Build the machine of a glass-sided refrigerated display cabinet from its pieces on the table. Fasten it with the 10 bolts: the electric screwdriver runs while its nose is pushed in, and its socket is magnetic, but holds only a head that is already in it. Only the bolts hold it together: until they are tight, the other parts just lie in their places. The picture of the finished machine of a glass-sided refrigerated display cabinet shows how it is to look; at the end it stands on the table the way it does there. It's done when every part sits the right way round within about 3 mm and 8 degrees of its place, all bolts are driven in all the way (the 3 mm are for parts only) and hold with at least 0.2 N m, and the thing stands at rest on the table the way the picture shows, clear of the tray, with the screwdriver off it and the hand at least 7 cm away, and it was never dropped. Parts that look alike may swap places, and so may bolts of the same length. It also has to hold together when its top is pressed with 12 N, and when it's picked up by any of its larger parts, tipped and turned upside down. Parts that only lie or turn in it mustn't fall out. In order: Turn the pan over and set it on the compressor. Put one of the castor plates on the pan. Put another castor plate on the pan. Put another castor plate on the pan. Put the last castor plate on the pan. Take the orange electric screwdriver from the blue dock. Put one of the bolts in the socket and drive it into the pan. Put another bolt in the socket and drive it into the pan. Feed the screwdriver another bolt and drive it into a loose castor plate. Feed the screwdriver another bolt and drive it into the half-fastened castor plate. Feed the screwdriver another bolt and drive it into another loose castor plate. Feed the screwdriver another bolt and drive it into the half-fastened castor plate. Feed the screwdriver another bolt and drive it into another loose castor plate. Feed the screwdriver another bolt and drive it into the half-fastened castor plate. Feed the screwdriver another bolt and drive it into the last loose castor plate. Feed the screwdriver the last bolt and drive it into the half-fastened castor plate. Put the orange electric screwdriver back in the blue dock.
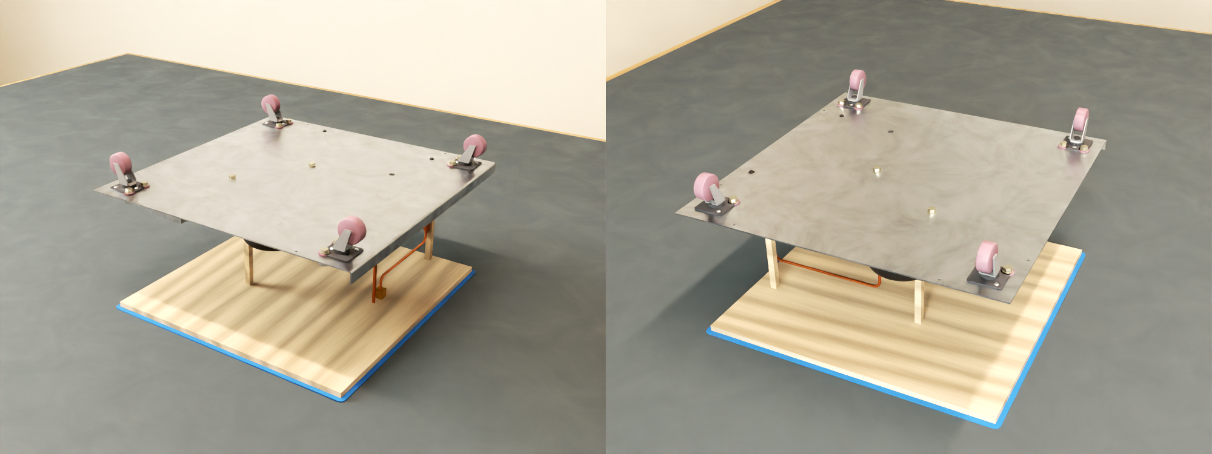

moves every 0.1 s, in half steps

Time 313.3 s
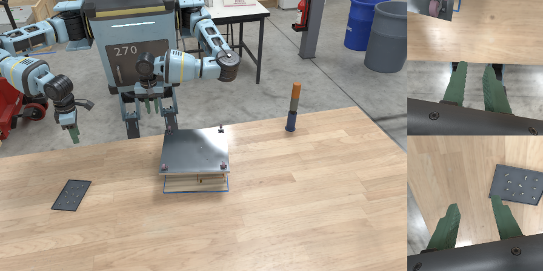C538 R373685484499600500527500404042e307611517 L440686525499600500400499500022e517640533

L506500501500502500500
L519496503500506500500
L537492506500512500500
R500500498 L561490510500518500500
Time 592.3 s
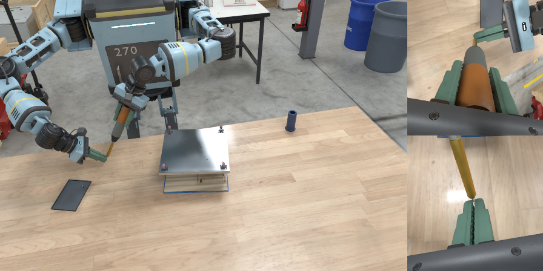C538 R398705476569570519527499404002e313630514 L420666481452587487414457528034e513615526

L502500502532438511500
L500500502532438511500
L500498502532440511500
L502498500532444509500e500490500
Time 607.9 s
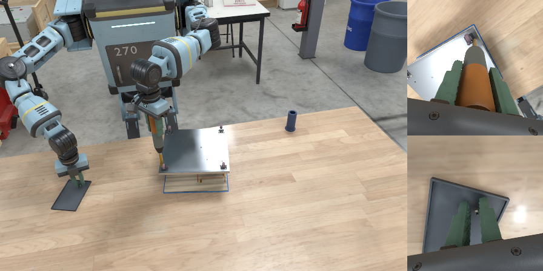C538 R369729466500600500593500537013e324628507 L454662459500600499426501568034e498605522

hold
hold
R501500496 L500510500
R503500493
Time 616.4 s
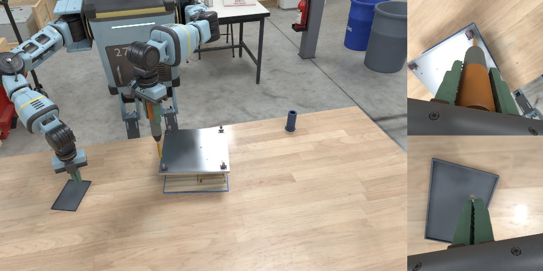C538 R372720462502600501594498534002e324623506 L454648459499600499426501568034e498598523

R548466520518538485500 L484482535492500512500
R565454528527550479500 L476482551487500516500
R582444531535562478500 L470482564483500519500e576486528
R591438533543568479500 L466486575482500523500
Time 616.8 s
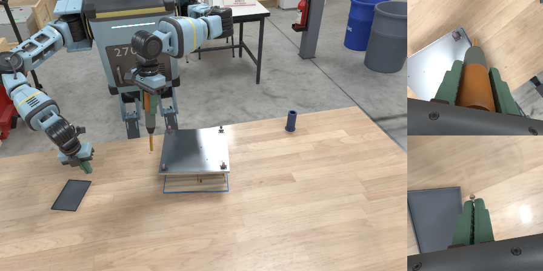C538 R386711467518597516598482496002e325622505 L449645469489599489426499568034e512596528

R593432533550568482500e523496490 L463490579482500523500
R590432532552564485500 L461494580482500523500
R588428530555560489500 L460492578482500523500
R576438530552552493500 L465494569484500523500
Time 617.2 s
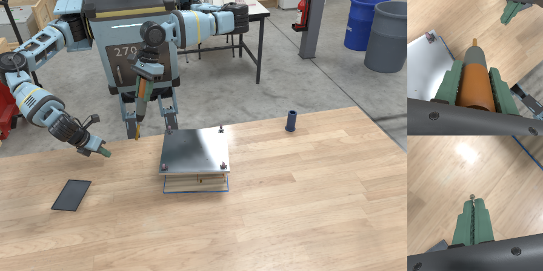C538 R405696474541583536581484444002e330622503 L441643486472593475427496568034e526596534

R561448524544540495500 L467498556487502518500
R544464519532526497500 L474504539490502514500e516504510
R524476510518516499500 L481508519493500509500
R511486506508506499500 L489508506
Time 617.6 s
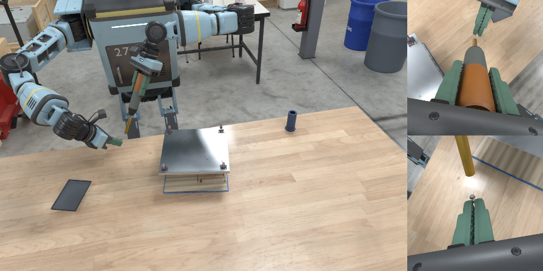C538 R415687478552572545566498425002e333622503 L435644495462587467427494569034e530598536

R505492503 L494506501
L498502498
R500500500500500500500
L500498500
hold
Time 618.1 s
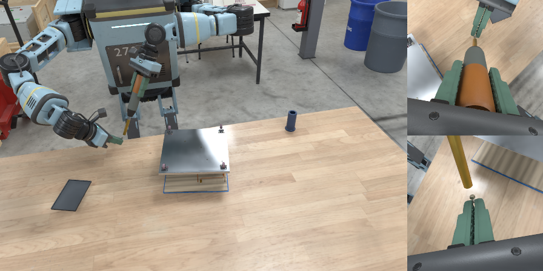C538 R416686479553571546566499425002e333622503 L434646495462586467427494569034e529598536

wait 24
L498500498
L495502495
L493504493
L493502493
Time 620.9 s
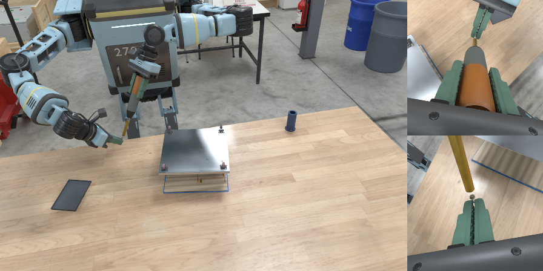C538 R416686479553572546566499425002e333622503 L433646493462586467427494568034e528599535

R500498500 L493502495
L495502497
R500498500 L500502498498500502500
L504500497
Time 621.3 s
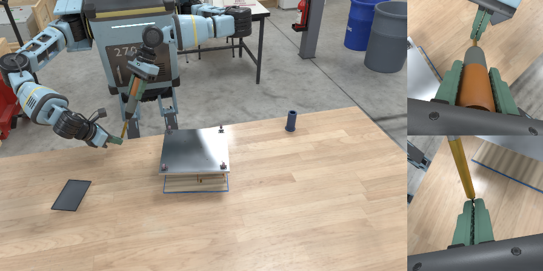C538 R416686478553572545566499425002e333622503 L432647493461586467428494569034e527599534

L503498495
L495496497
L492496499
L492498503
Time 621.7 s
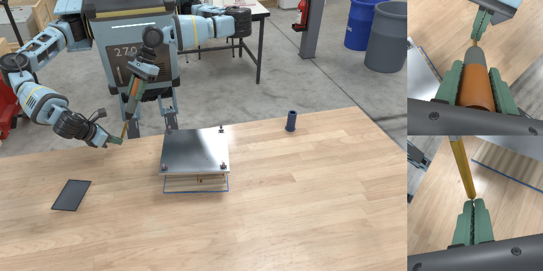C538 R416686478553572545566499425002e332622503 L432647492462587468427494568034e527599534

L497500505496504501500
L503502506494510499500
L505500503491522493500
L504500497484540487500
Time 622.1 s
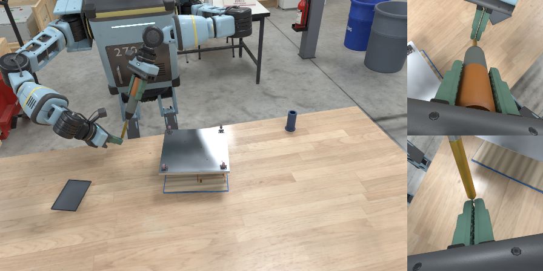C538 R416686479553572546566499425002e333622503 L433647493461586467433499574034e527599535

L499498496477554482500
L496496499474558478500e496490501
L494496501472560478500
L497498505472560478500
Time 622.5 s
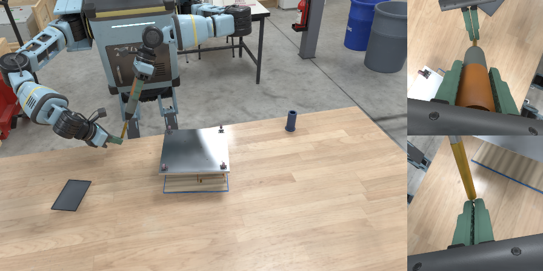C538 R416686478553572545566499425002e333622503 L432647493461586467471522593034e527598534

L499502506474560480500
L501500504474560480500
L502498502474562478500e502492502
L500498502474562478500
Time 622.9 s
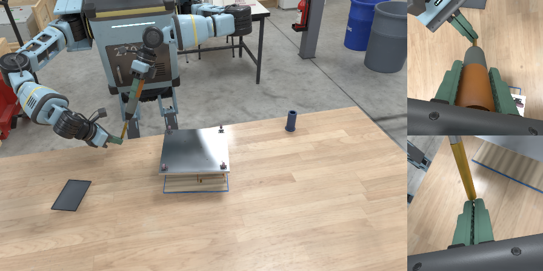C538 R416686479553572546566499425002e333622503 L432648493461586468519542589034e527597535

L500500502474560478500
L500498502474560478500
L502500502477556482500
L500500502481546485500e500494502
